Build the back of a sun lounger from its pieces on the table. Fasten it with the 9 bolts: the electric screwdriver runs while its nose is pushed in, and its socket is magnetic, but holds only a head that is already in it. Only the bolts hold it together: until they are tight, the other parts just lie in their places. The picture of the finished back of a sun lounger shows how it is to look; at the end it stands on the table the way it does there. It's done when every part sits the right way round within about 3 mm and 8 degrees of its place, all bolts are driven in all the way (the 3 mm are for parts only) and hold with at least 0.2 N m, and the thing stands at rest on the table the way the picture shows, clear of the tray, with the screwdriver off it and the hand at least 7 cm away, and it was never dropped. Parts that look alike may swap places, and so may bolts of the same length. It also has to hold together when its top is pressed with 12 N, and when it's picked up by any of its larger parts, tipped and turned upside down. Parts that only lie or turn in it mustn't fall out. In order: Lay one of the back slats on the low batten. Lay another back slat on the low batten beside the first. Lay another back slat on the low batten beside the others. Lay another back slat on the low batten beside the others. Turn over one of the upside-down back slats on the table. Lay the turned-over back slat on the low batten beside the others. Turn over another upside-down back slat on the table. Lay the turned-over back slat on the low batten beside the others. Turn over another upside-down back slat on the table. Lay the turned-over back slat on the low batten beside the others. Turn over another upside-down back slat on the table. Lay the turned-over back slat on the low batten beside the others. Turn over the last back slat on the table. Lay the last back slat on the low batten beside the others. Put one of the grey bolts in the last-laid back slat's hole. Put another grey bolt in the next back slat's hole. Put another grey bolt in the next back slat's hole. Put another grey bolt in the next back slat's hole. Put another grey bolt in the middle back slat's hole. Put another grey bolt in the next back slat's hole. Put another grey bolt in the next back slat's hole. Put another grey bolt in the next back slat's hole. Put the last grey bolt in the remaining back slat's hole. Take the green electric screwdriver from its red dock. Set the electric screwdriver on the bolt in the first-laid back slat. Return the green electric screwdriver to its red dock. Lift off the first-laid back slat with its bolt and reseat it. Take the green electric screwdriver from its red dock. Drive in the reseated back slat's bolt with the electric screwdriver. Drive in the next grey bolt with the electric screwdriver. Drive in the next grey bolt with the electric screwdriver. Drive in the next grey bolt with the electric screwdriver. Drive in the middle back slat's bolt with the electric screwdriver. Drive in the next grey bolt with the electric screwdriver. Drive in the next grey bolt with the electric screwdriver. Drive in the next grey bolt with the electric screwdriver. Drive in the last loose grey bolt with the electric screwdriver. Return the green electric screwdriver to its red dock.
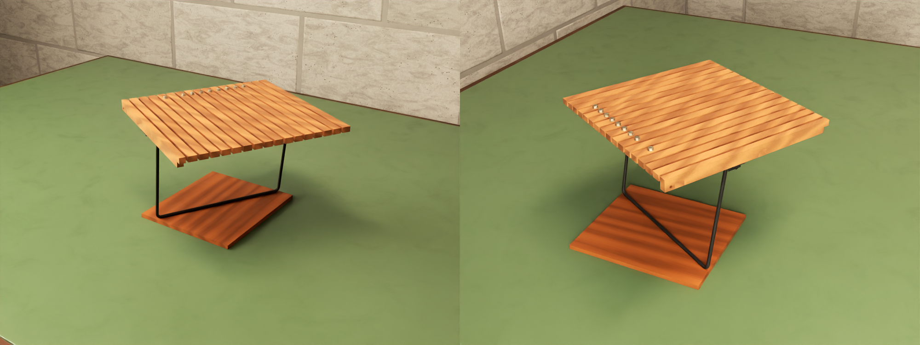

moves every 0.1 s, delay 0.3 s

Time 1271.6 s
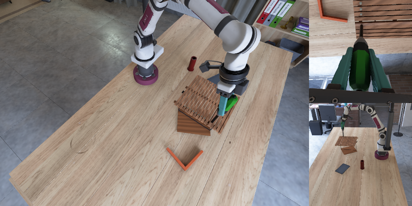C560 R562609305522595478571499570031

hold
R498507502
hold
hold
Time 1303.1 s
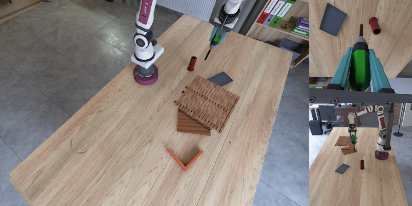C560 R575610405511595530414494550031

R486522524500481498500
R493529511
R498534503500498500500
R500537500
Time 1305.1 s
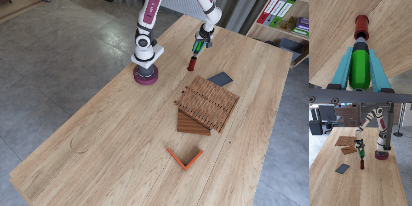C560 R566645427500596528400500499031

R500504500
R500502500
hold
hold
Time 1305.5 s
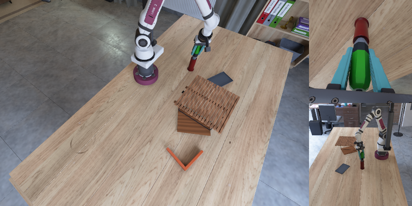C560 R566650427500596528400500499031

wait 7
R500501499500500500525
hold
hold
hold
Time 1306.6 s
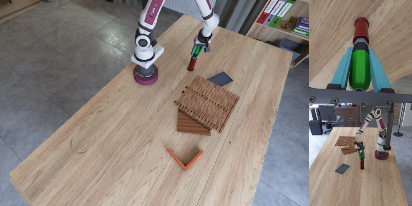C560 R566650427500596528400500499031

hold
hold
R500493498
R500481495
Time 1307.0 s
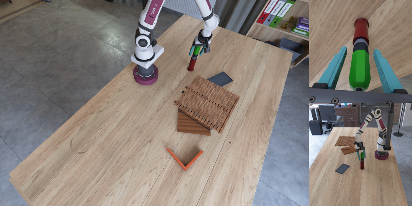C560 R566650427500596528400500499056

R500469491
R499458488
R498458488
R499467491
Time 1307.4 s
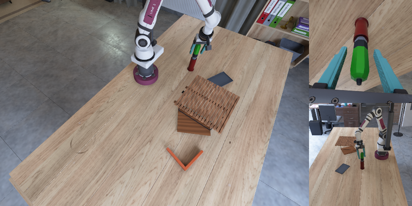C560 R566645425500596528400501499056

R500480494
R500492498
hold
R500500500
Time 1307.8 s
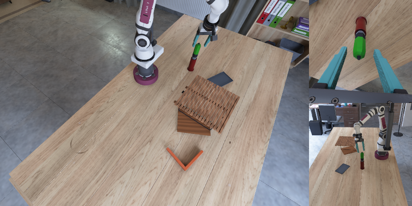C560 R565628421501596528400501499056

hold
hold
hold
hold
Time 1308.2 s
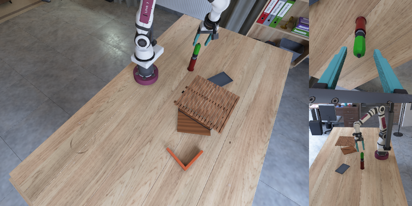C560 R566627420500596528400500499056

hold
hold
hold
hold
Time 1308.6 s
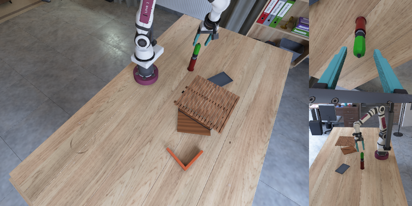C560 R566627420500596528400500499056

hold
hold
hold
hold
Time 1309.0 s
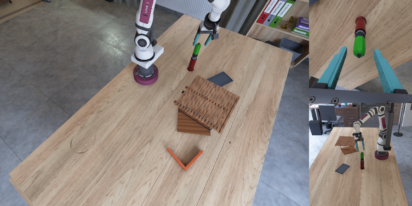C560 R566627420500596528400500499056

done
